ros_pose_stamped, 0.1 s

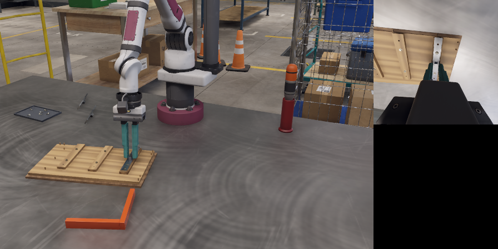R 382 32 800, 15 5 -99, -28 96 1, 14. Camera 1176 582 1318, -82 -39 -41, -42 91 -1
pose: {position: {x: 0.3821, y: 0.0316, z: 0.8002}, orientation: {x: -0.139, y: 0.987, z: 0.014, w: 0.076}}
gripper: {position: 0.0136}

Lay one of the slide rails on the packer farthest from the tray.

pose: {position: {x: 0.3827, y: 0.0291, z: 0.8002}, orientation: {x: -0.139, y: 0.987, z: 0.014, w: 0.076}}
